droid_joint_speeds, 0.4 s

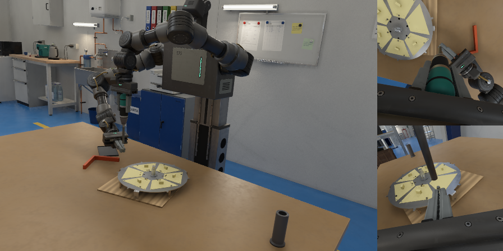R joints 56 39 -113 95 21 10 -123, 499 -62 860, 33 91 -24, 94 -34 0, 2. L joints 112 -10 -112 84 -66 25 11, 501 -52 1052, 0 0 -100, 11 -99 0, 36. Torso joints 790. Base. Camera 1362 953 1353, -77 -58 -26, -61 79 7

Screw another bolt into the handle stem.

[0.06, 0.05, 0.01, 0.12, -0.04, -0.06, 0.01, 1.00, -0.08, 0.02, 0.12, -0.03, -0.15, -0.08, 0.69, 1.00, 0.000, 0.000, 0.000, 0.000]
